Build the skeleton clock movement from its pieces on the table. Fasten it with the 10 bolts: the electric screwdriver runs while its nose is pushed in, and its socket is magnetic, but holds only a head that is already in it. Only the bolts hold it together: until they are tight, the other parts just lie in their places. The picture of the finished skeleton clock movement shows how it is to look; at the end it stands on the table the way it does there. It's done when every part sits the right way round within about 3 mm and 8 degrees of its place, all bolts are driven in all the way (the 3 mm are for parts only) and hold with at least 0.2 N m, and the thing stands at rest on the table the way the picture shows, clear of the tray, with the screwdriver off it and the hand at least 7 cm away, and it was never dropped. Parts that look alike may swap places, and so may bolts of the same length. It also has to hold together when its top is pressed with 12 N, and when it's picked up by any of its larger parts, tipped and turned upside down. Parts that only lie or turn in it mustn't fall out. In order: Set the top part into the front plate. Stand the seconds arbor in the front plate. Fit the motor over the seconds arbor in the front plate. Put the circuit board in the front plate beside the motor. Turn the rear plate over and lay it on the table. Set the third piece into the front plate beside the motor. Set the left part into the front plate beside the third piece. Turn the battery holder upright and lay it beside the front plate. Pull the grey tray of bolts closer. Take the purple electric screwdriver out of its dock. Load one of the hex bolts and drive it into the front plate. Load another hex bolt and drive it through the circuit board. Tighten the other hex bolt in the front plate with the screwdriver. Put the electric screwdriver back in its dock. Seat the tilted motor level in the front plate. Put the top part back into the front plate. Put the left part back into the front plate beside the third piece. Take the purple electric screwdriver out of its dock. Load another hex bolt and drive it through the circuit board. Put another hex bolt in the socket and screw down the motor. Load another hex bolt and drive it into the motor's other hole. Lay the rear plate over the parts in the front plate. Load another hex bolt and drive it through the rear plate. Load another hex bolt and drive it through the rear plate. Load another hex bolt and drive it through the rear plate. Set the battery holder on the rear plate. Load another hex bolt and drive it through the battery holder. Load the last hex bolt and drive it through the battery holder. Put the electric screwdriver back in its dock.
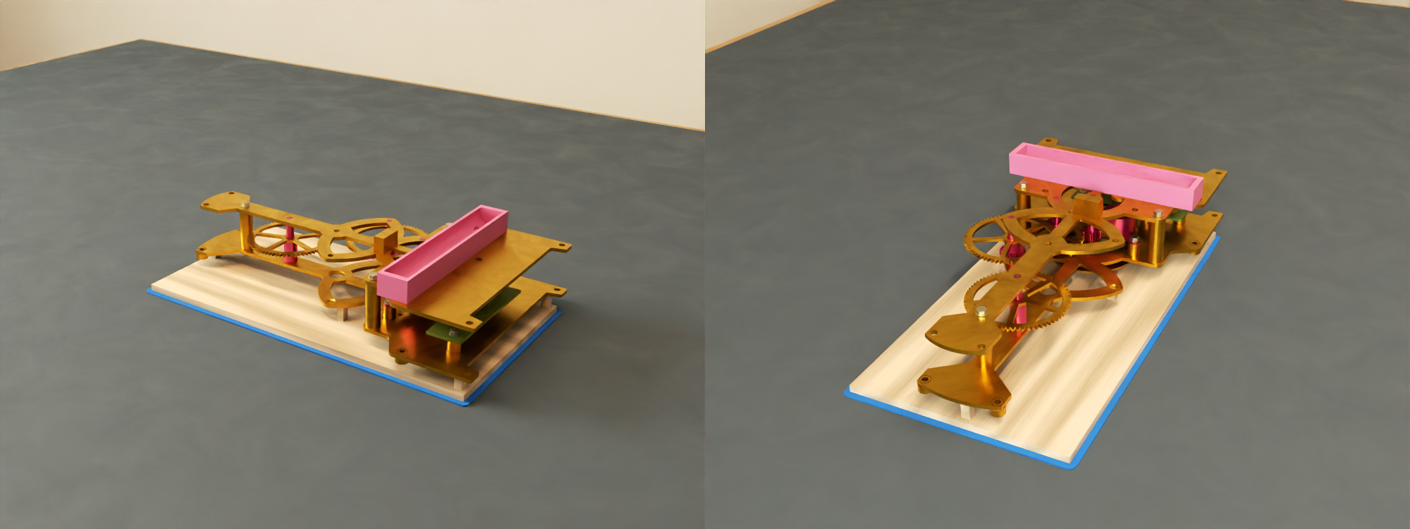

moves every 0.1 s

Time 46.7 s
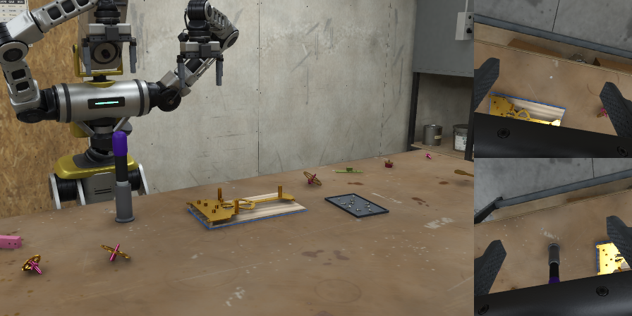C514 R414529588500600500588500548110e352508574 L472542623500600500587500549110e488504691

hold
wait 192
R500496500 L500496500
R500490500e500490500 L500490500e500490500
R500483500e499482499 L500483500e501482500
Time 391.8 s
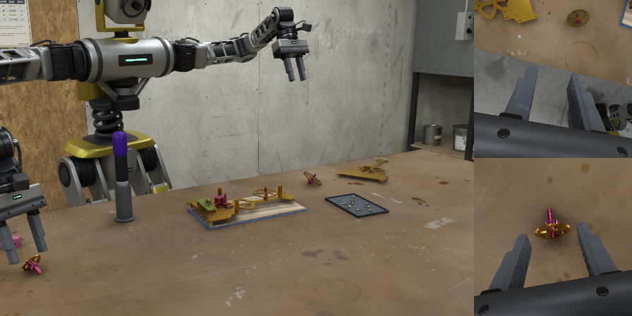C514 R401606465527595483448500414050e344523524 L548540645521590463414500449033e505519724

R504511498
R503510498
R502506499
R501502499500501500500
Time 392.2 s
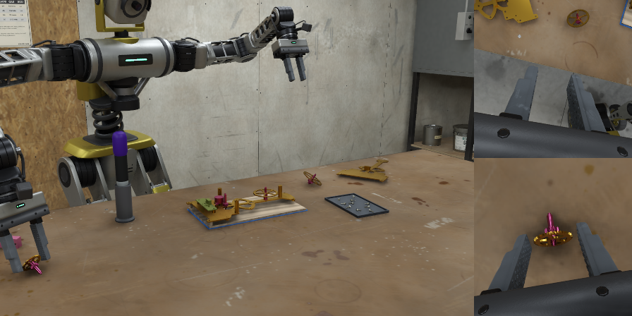C514 R403610464527595483448500414050e347524523 L548540645521590463414500449033e505519724

hold
hold
R500500500500500500460
R500500500500500500460
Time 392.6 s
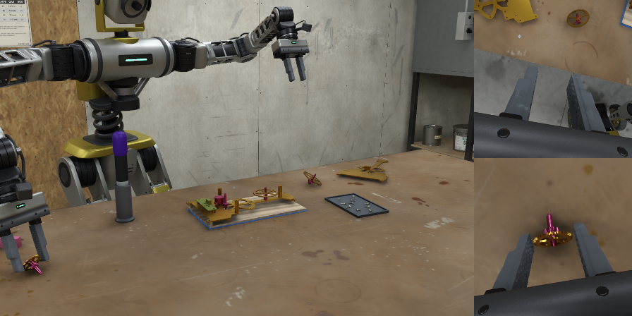C514 R402610464527595483448500415039e347524523 L548540645521590463414500449033e505519724

R500500500500500500460
R500500500500500500490
R500500500500500500490
R500500501500500500490
hold
R500500500
hold
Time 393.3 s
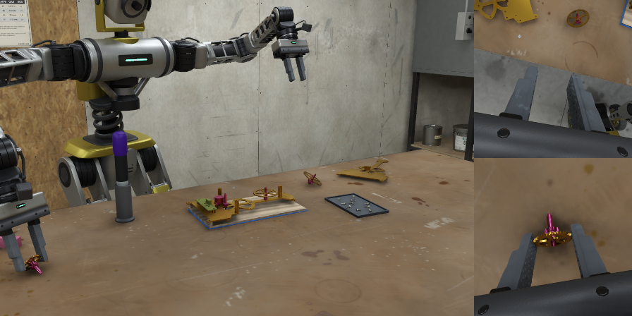C514 R402610464527595483448500415038e347524523 L548540645521590463414500449033e505519724

hold
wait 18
L500500500500500500519
R501490501501499500500 L497502496498502500500
R503474502501498500500 L492506489495506501500
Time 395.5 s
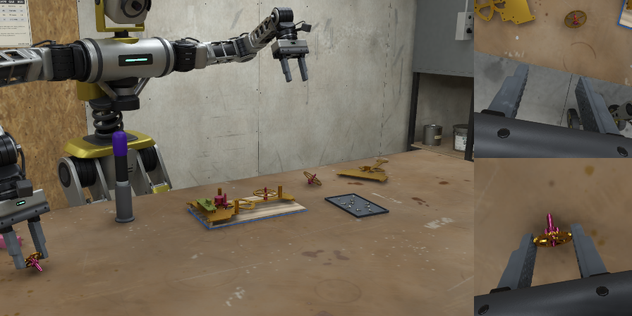C514 R403607464527595484448500414038e347524523 L547541644521590461413499451052e505519724

R511463509501495499500 L489509483493508502500
R521462521502490497500 L487509481493509502500
R529465529504486496500 L486509479492511501500
R532469533505484495500 L485510477490512501500
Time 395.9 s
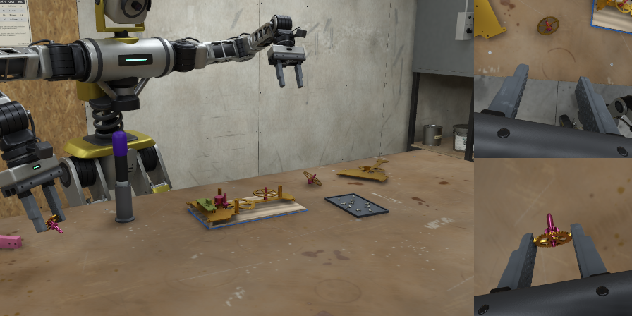C514 R410593472532594490460504408038e343520525 L542544636513586450407493463052e504519725

R533470535505483495500 L483511475490512502500
R533471535504483495500 L482511474490512502500
R533471534504484495500e508491497 L483511475489513502500
R532472535505484495500 L484511476489513502500
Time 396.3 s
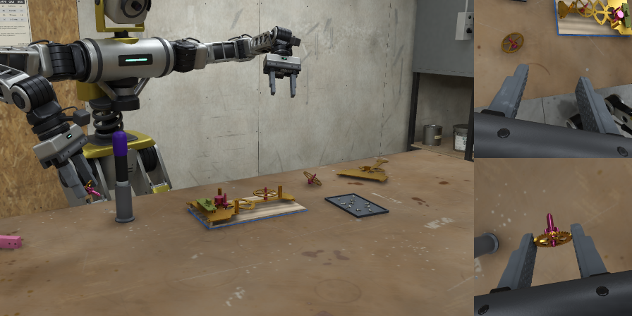C514 R426578489540591507487513402038e344517524 L534550624498576435402485486052e504519725

R531471536505483495500 L483510476489512502500
R531471538505483495500 L482510476489511501500
R531470538504483495500 L482511476489511501500
R530470537504483495500 L483511476488511501500
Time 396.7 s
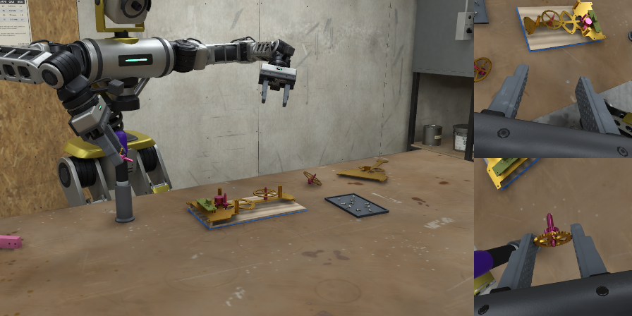C514 R440565505543587524514519403038e350514522 L526554613484564425402483505052e507521722

R531473537505483494500e520490495 L483510476488511501500
R532477538505484494500 L483510475488510500500
R534484538504484492500 L483510475487509500500
R535495540504485490500 L483509476486509500500
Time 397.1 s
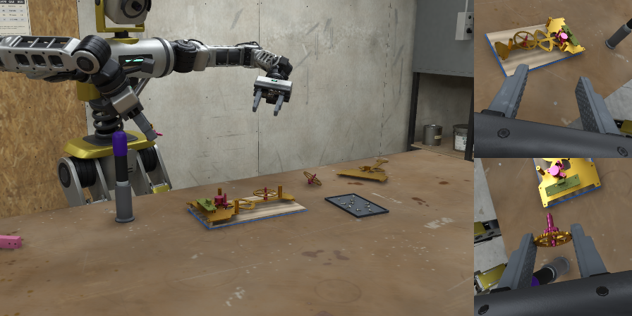C514 R454557522544581540540522411038e359511520 L519559603472549417404485523052e511524717

R535504540504486489500 L483509477486509499500
R535510539503486489500 L482510478487509499500
R536512538503487488500e528510496 L483510479487509500500
R536512538504487488500 L483509478487508500500
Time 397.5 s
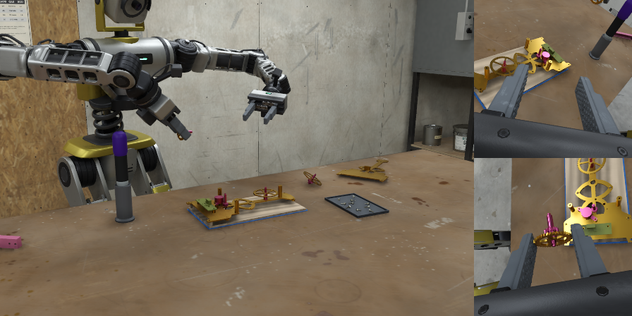C514 R470561539547571553561518423038e371515518 L511563593461532414408491538052e516530710

R535512538504487488500 L484508478488508499500
R535512538503488488500 L486508479490507499500
R535510538503488488500 L488506482492506500500
R534510537503487488500 L489505485494504500500
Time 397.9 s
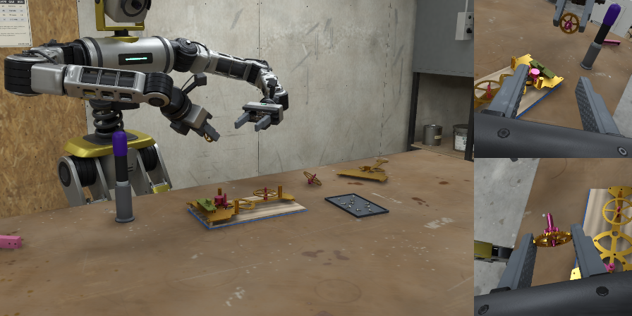C514 R485566556546559566577510437038e385524519 L505566584453520414412498548052e518539702

R530510534503488489500e534519508 L491504486496502500500e504509487
R526509530503491491500 L493503488498501500500
R521507523502493493500 L494503490499501499500
R515504517501494495500 L495503491
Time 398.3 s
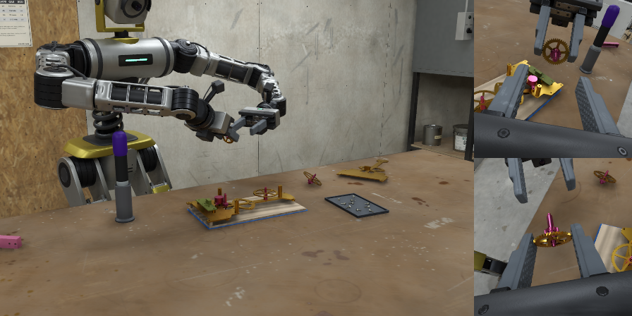C514 R495569568544551574586501449038e399532523 L502568579451518415413500550052e520543697

R508503510501497497500 L496502494
R503501504
R501500500500500499500
L500499500
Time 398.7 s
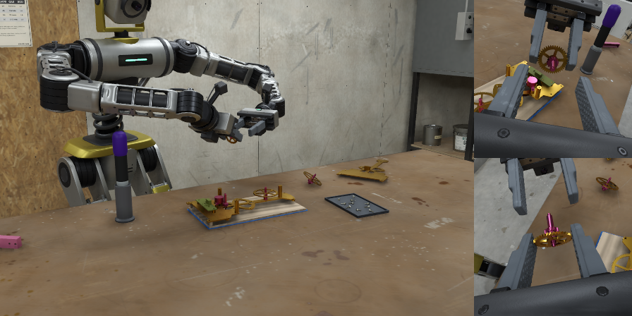C514 R497570570543550575587500450038e402533524 L501568578451518415413500550052e520544695

R500500500
L500500500
hold
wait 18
L500500499499500500465
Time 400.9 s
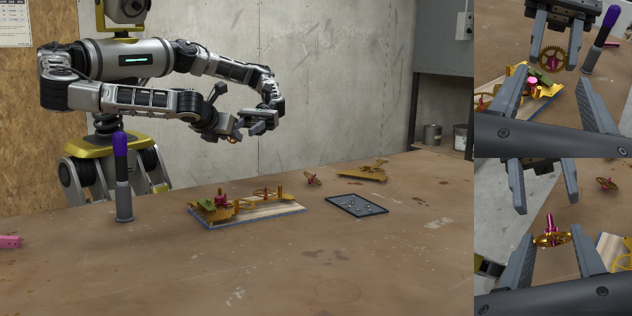C514 R497570570543550575587500450038e402533524 L502568578451518415413500550052e520544695

L497501494
L495502490499500501500
L494502489
L495502490
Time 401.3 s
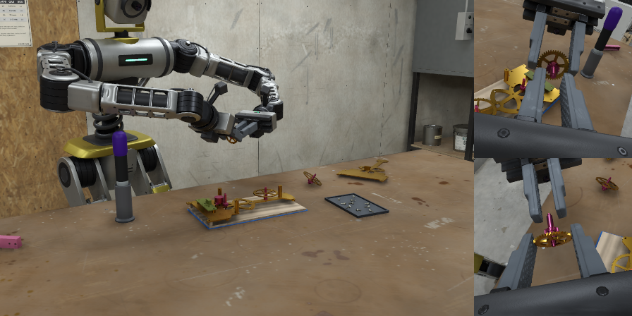C514 R497570570543550575587500450038e402533524 L500569575451516414413500550017e520546692

L495501492
L497500495
L498500498
hold
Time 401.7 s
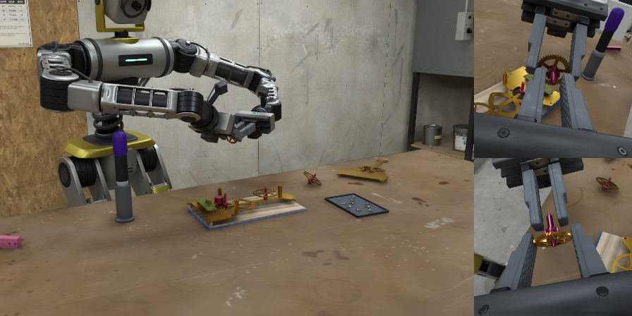C514 R497570570543550575587500450038e402533524 L498569572451516414413500550017e521546690

hold
L500500500500500500483
hold
hold
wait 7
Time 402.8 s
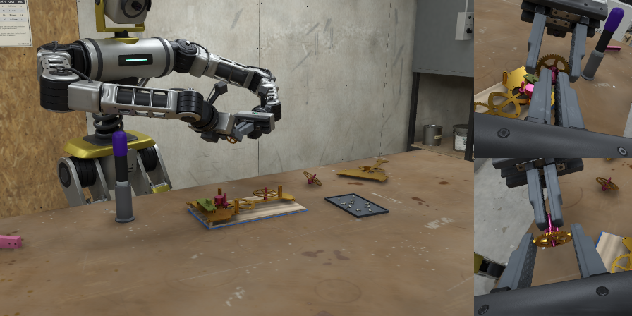C514 R497570570543550575587500450038e402533524 L498569572451516414413500550006e521546690

R500500500500500500519
hold
hold
hold
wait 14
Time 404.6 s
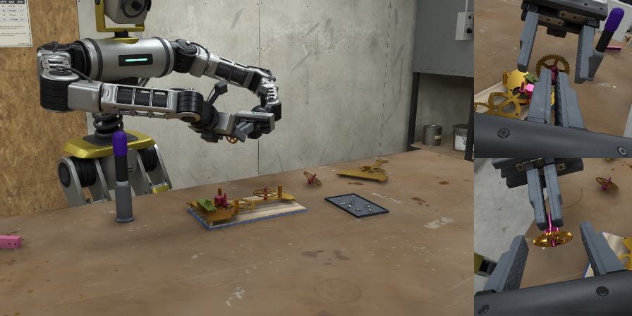C514 R497570570543550575587500450057e402533524 L498569572451516414413500550006e521546690

R496496494500500501500 L503499505502499499500
R488489483500501501500 L509497514506499498500
R479482474499505503500 L510496517512499497500
R470479470497511508500 L507497513519498495500
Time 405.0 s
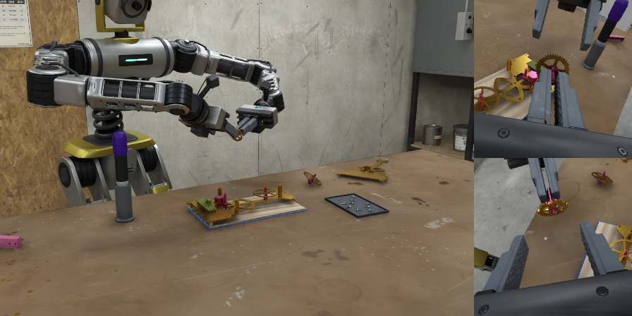C514 R490565562545553572584502445057e396530521 L501568578453529416412497548006e521540694

R463480468496518513500 L505498508523497494500
R458483469495523517500e450460493 L504498507525497493500
R456485470494525519500 L504499507525497493500e507464486
R455485471494526520500e455462504 L504499507525496492500
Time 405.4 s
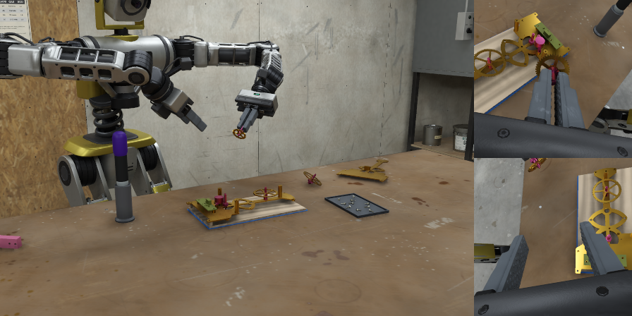C514 R472557548551570550558515420057e375515518 L503568581461562431410490542006e525523691

R454487471495528519500 L505500508526495492500
R455483471494528517500 L505496507525495492500
R454484471494529514500 L505497508525494491500
R454484470494531511500 L505497508525493490500
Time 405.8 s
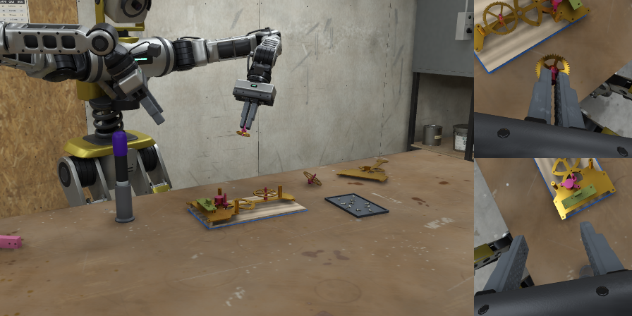C514 R455551537550583525520517404057e355505522 L505566584474585453406488532006e526512681

R454483470493532509500 L505495508523493490500
R455483470493532508500 L505495508522494490500e495474469
R459484473494530507500e473503513 L505495508520495491500
R464486477494526506500 L504496507518495492500
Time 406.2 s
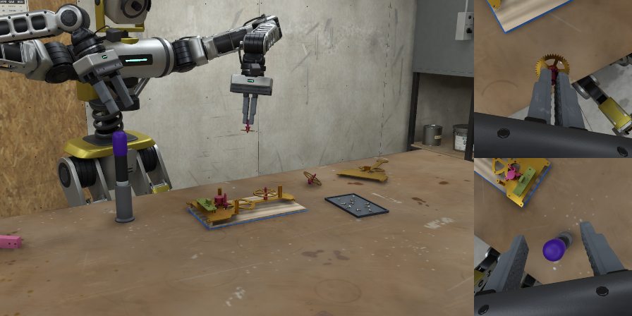C514 R434543524544589491468506405057e340506528 L507564588492599486402495518006e524501668

R471488482495520505500 L503497506514496494500
R478491487497515504500 L502497504510497496500
R486495492498510503500 L501498502507498497500
hold
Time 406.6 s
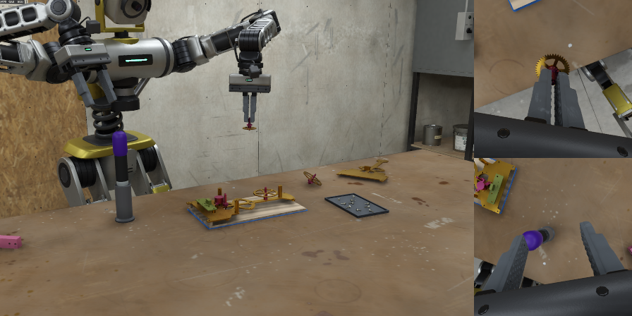C514 R426540519537591479450500413057e335508531 L508563589498600499401498513006e522497660

hold
hold
hold
hold
B500500498
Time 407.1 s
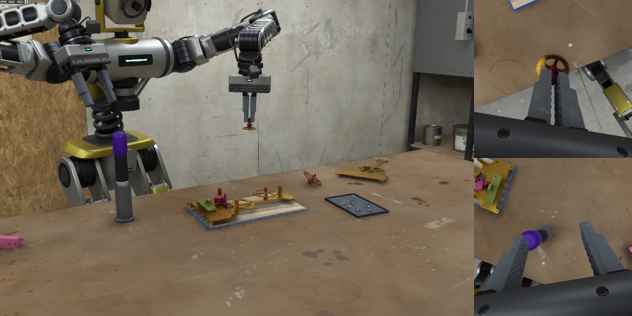C514 R426540519537591479450500413057e335508531 L508563589498600499401498514006e522497660

R496499499500501500500 L498500497500501500500 B500500487
R487500498500503500500 L494500489500504500500 B500500470
R476500496500505500500 L488500480500506500500 B500500453
R471500497500506500500 L485500478500506500500 B500500442
